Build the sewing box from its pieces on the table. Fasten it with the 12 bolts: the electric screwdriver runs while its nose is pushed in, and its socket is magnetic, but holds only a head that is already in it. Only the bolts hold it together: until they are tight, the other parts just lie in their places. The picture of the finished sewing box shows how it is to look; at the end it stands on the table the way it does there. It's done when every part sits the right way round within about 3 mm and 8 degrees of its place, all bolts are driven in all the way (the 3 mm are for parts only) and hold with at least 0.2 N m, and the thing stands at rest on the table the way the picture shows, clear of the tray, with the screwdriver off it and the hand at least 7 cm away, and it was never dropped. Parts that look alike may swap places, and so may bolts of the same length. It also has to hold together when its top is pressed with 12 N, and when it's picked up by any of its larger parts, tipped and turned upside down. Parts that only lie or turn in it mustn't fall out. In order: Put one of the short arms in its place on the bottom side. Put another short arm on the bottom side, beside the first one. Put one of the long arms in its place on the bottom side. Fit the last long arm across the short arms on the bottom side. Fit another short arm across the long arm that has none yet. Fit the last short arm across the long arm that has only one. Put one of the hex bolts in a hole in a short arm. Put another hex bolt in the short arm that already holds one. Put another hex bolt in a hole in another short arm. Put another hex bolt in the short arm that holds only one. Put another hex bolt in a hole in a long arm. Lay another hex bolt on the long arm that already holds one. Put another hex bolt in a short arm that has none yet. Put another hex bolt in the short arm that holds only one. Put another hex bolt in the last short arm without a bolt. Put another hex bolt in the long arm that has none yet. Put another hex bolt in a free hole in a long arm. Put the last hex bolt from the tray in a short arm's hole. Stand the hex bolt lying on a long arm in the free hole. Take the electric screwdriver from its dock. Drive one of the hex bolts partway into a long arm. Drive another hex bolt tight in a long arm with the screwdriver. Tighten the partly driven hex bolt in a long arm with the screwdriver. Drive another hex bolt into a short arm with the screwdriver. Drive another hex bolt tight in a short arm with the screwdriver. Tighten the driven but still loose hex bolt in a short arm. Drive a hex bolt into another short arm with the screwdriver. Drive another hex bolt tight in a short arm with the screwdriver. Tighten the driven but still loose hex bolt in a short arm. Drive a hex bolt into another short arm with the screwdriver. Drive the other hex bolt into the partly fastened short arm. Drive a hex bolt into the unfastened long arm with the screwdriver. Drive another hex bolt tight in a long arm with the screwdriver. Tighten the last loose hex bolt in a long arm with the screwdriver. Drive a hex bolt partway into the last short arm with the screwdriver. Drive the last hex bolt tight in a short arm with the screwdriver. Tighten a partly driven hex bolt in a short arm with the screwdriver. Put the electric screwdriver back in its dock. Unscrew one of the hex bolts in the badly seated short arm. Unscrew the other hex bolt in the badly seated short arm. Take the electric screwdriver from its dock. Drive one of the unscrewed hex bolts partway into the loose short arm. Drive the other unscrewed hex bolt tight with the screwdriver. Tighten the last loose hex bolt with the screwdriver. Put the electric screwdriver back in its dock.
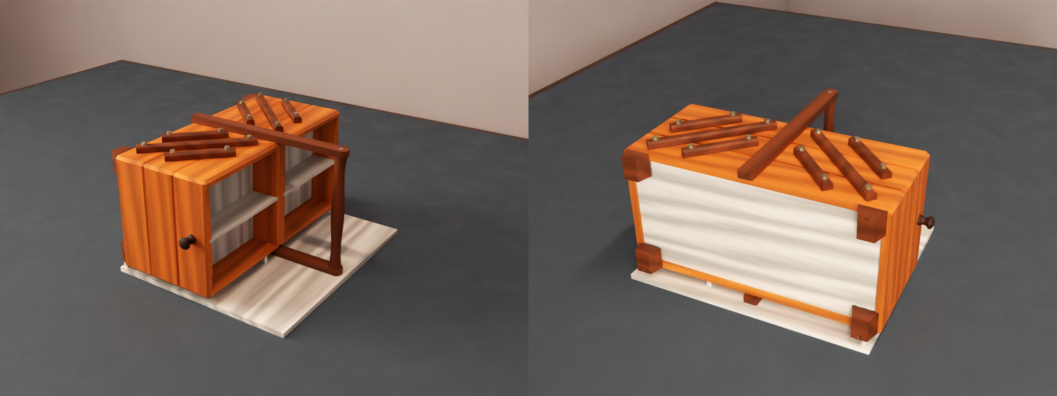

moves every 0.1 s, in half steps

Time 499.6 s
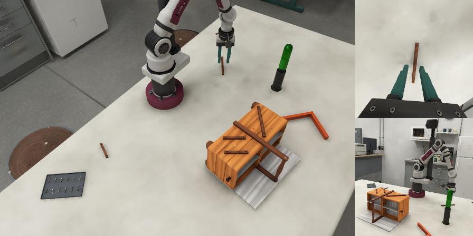C551 R545724516500600501400500508030

R496518498500500500492
R496524498
R497522500
R498516501
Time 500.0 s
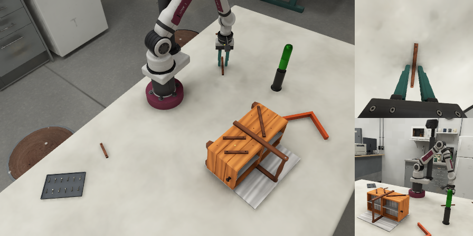C551 R544728516500600501400500508022

R500510500
hold
hold
R500500500500500500485
hold
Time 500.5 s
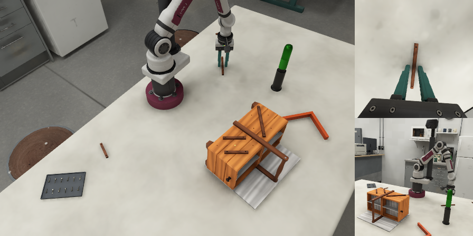C551 R544729516500600501400500508021

hold
hold
hold
hold
R500502500500500500496
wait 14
R500500500
R500498500
R500494497
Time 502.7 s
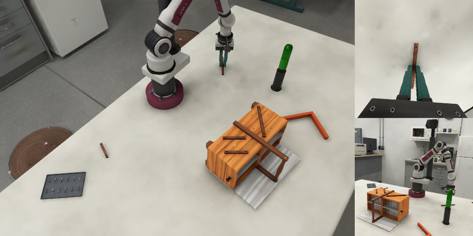C551 R544729516500600501400500508009

R501488494500502500500
R501480492500506503500
R505472479497514507500
R509466464495524511500
